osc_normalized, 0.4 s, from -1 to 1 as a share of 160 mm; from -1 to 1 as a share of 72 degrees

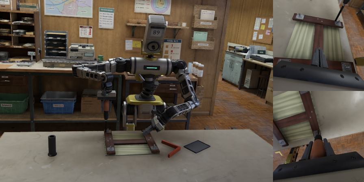R 362 -320 947, -1 1 -100, 0 -100 -1, 34. L 456 -85 833, -4 -74 -67, -100 7 -1, 2. Base. Camera 1874 -374 1515, -95 15 -28, 14 99 6

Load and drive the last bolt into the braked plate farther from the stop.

[-0.001, 0.004, -0.006, 0.000, 0.000, 0.000, 0.55, -0.025, -0.247, -0.155, -0.006, 0.010, 0.023, 1.00, 0.000, 0.000, 0.000]
